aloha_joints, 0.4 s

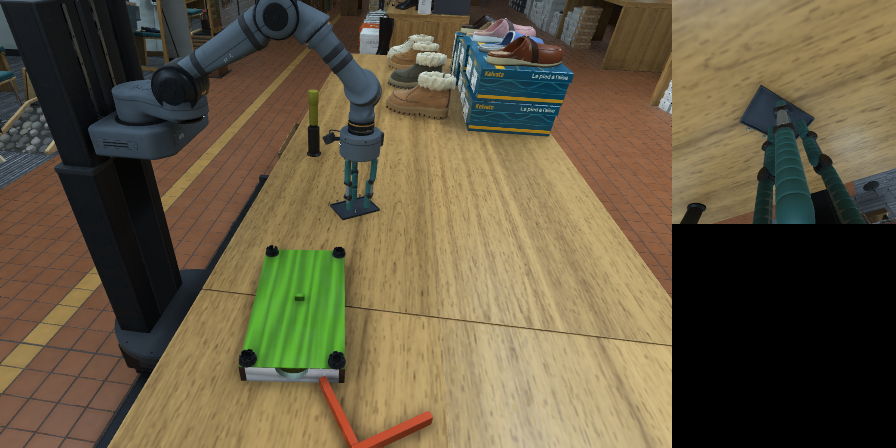R joints 22 -26 50 88 -13 49 -31, 628 -36 33, 0 0 -100, 36 -93 0, 40. Torso joints 704. Base. Camera 695 -981 610, -11 82 -57, 99 14 2
[0.392, -0.449, 0.875, 1.533, -0.227, 0.859, -0.536, 0.31, 0.704, 0.000, 0.000, 0.000]

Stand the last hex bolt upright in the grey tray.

[0.398, -0.454, 0.879, 1.547, -0.221, 0.837, -0.540, 0.13, 0.704, 0.000, 0.000, 0.000]
